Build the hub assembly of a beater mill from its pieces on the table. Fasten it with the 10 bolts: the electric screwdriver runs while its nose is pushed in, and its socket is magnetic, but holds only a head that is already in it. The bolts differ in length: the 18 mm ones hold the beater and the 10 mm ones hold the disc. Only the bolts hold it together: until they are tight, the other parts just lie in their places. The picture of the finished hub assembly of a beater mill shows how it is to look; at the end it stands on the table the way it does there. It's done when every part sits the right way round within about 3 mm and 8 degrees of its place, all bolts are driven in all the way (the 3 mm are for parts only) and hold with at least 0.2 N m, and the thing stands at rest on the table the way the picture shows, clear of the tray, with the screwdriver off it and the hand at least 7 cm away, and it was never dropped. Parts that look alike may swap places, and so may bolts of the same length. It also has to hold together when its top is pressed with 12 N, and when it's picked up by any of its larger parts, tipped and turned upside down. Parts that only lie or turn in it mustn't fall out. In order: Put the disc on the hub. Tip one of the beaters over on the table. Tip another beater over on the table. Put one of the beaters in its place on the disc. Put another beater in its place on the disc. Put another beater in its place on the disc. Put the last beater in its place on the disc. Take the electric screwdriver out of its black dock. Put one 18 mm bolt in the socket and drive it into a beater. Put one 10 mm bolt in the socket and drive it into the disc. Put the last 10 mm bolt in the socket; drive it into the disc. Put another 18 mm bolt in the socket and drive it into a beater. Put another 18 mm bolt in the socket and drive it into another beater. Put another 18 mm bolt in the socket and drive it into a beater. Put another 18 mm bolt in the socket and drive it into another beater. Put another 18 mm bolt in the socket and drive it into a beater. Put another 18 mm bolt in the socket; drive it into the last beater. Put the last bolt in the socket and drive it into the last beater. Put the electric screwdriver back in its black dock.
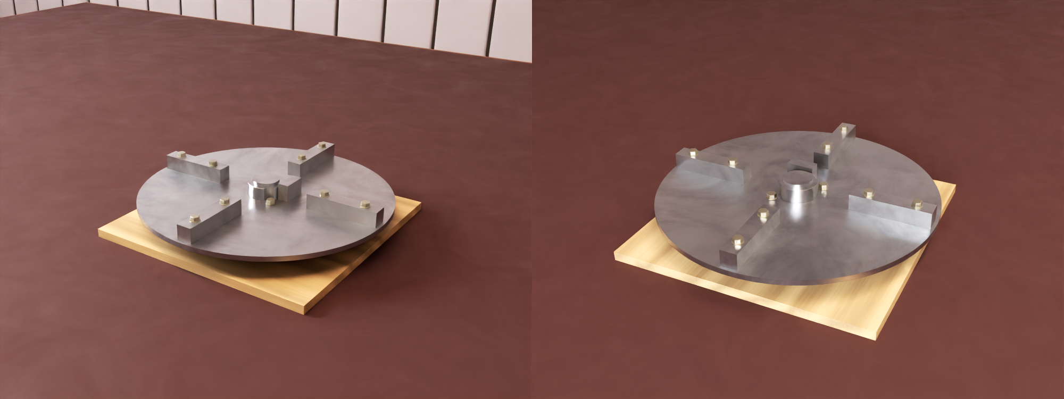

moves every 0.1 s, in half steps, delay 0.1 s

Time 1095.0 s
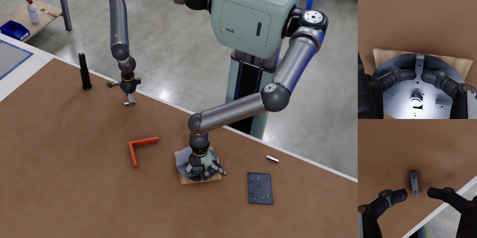C546 R452856626498600509472490595029t500476629i523602629m500523631r477598633e443735673 L533858520510599502402510482005t500514629i523406637m500492630r477413641e589747520

hold
hold
Le500512503
hold
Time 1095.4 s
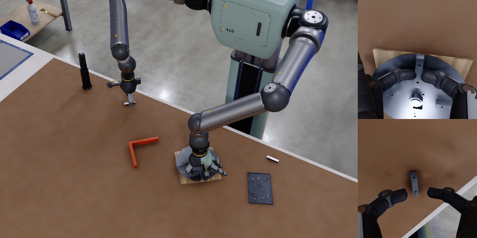C546 R452856626498600509472490595029t500476629i523602629m500523631r477598633e443735673 L533858520510599502402510483005t500514629i523406637m500491630r477413641e589747520

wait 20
Lm500505498
hold
hold
hold
L501498501
L501500501
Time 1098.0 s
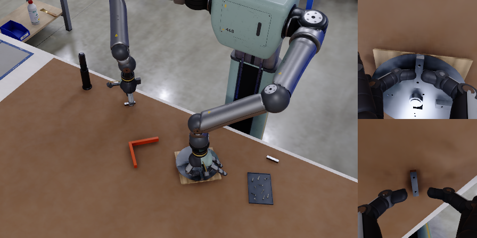C546 R452856625498600509472490595029t500476629i523602629m500523631r477598633e443735673 L533858520510599502402510483005t500514629i523406637m500492631r477413641e589748520

L503502503
L503504503
L503504503
L503504503
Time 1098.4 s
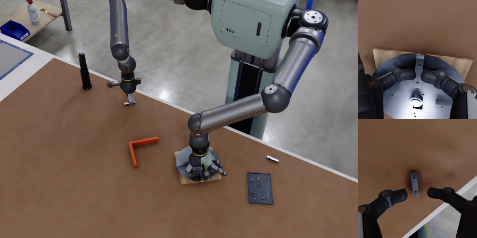C546 R452856625498600509472490595029t500476629i523602629m500523631r477598633e443735673 L533858520510599502402510482005t500514629i523406637m500491631r477413641e589748520

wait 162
Lm500505497
hold
hold
hold
hold
hold
hold
hold
hold
hold
hold
hold
hold
hold
hold
hold
hold
hold
hold
hold
hold
hold
hold
hold
hold
hold
hold
hold
hold
hold
hold
hold
hold
L503500503
L501498501
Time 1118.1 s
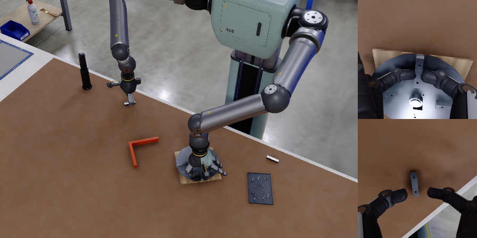C546 R452856625498600509472490595029t500476629i523602629m500523631r477598633e443735673 L533858520510599501402510482005t500514629i523406637m500491631r477413641e589748520

L501498501
L501496501
Lm500504498
Lt500499500m500501500
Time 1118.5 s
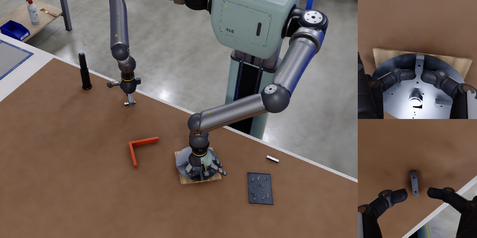C546 R452856625498600509472490595029t500476629i523602629m500523631r477598633e443735673 L533857520510599502402510482005t500514629i523406637m500491631r477413641e589748520

Lt500501500m500499500
hold
Lt500502500m500498500
Lt500502500m500498500
Lt500505500m500496500
Lt500509501i500497497m500491500r500494496
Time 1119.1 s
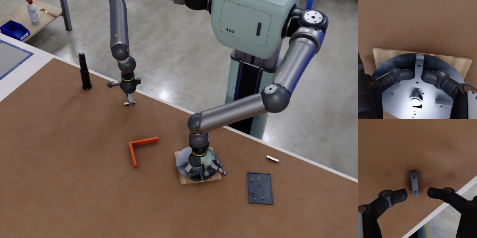C546 R452856625498600509472490595029t500476629i523602629m500523631r477598633e443735674 L533857520510599502402510482008t500515628i523406637m500489631r477413641e589748520

Lt500513502i500494495m500490500r500489493
Lt500513502i500495496r500488491
Lt500511502r500490492
Lt500508502i500496497r500494495
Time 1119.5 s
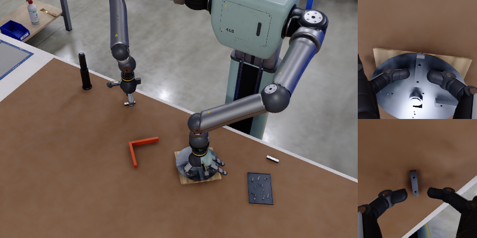C546 R452856626498600509472490595029t500476629i523602629m500523631r477598633e443735673 L533857520510599502402510482027t500525629i523404635m500480631r477403634e589748520

Lt500506501i500496497r500496496
Lt500503500i500496496r500497498
Li500496496
L503496503t500500501
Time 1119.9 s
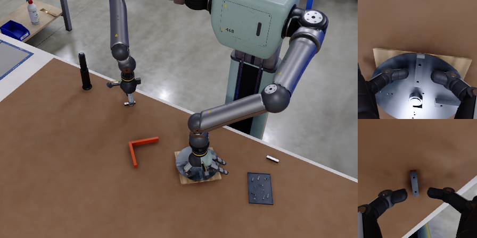C546 R452856625498600509472490595029t500476629i523602629m500523631r477598633e443735673 L533857520510599502402510482033t500529628i523401633m500479631r477397629e589748520

L503492503t500499501i500498498
L501486501t500498501
L503482500t500495500
L503484500t500494500i500495495
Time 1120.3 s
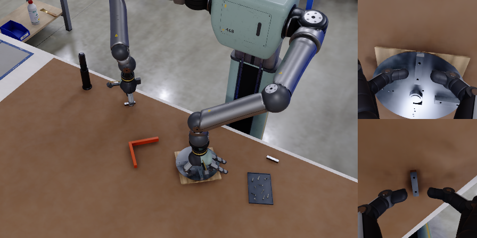C546 R452856625498600509472490595029t500476629i523602629m500523631r477598633e443735673 L533855520510599502402510482031t500528629i523403634m500479631r477397629e590746519

L503488500
hold
hold
hold
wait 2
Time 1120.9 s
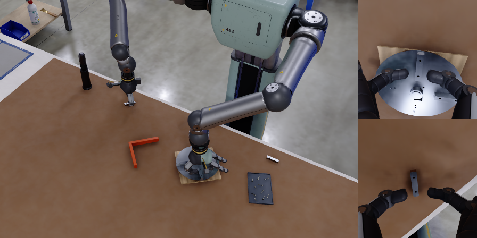C546 R452856625498600509472490595029t500476629i523602629m500523631r477598633e443735674 L533854520510599502402510482027t500523629i523402633m500479631r477397629e590745519

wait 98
Rt500502500m500499500
R503502500
R503506500t500503499i500498502m500496499r500502498
R504514501t500503499i500496504r500499500
R503520503500498500500i500495504m500496499r500498502
R501520501t500502499i500494505m500497499r500498501
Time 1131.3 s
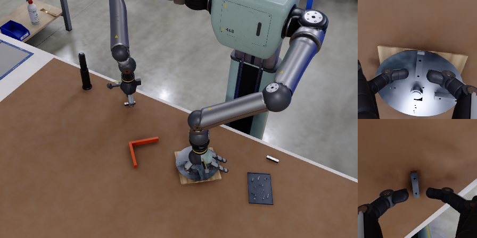C546 R452858625498600509472490595024t500478629i523601630m500520630r477597634e443736672 L533854520510599502402510482027t500523629i523402633m500479631r477397629e590745519

R503518500t500499501i500503497m500501501r500508494
R503514500t500499501r500508493
R503510503
R503506503r500506495
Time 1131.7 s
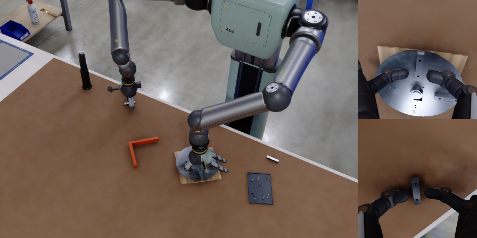C546 R452863625498600510471490595023t500479629i523601630m500519630r477598633e443737670 L533854520510599502402510482027t500523629i523402633m500479631r477397629e590745519

Rt500501500m500499500r500504496
Rt500505500m500495500
L501498501
Rm500495500
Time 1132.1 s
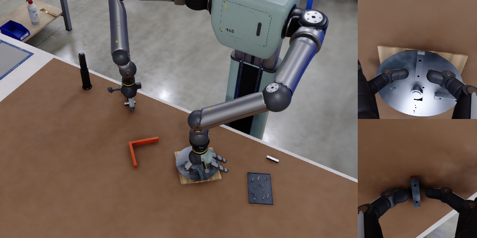C546 R452863626498600509471490595019t500480629i523602629m500518631r477599632e443738669 L533854520510599502402510482027t500523629i523402633m500479631r477397629e590745519

Rt500503500m500495500
Rt500503500m500495500
Rt500503500m500495500
Rt500503500m500495500
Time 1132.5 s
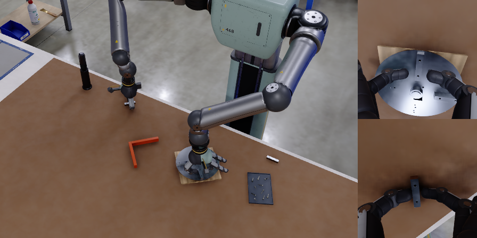C546 R452863626498600509471490595011t500484629i523602629m500513631r477598633e443738669 L533854520510599502402510482027t500523629i523402633m500479631r477397629e590745519

Rt500499500m500495500
Rt500500499i500499501m500498498r500504497
Rt500502498i500497503m500497497r500501499
Ri500495504m500497497r500498501
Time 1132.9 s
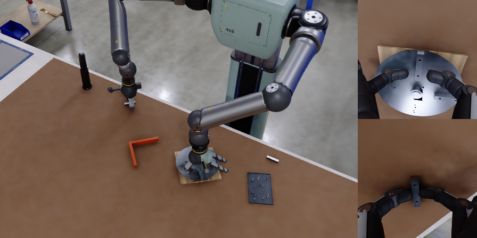C546 R452863626498600509471490595008t500484629i523602629m500509631r477599632e443738669 L533854520510599502402510482027t500523629i523402633m500479631r477397629e590745519

Rt500504499i500494505m500496498r500496503
Ri500494505r500494505
Ri500494504r500494505
Ri500493505r500494504e515544536
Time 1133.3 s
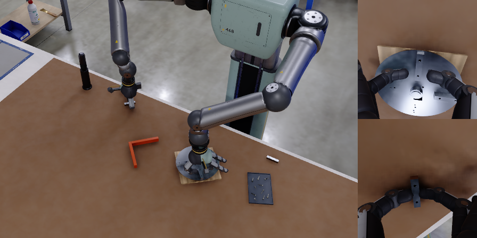C546 R452863626498600509471490595006t500485629i523596635m500510630r477596635e443738669 L533854520510599502402510482027t500523629i523402633m500479631r477397629e590745519

Ri500493504r500499501
Ri500495503r500500499
Rt500502499i500496503m500495498r500499501
Rr500500499
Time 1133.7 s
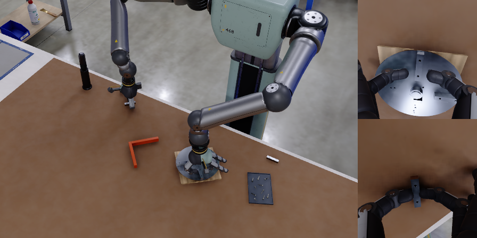C546 R452863626498600510471490595006t500486629i523589639m500510630r477593637e444743674 L533854520510599502402510482027t500523629i523402633m500479631r477397629e590746519

hold
hold
R503496500 L504496501
R503494500r500504497 L504490501
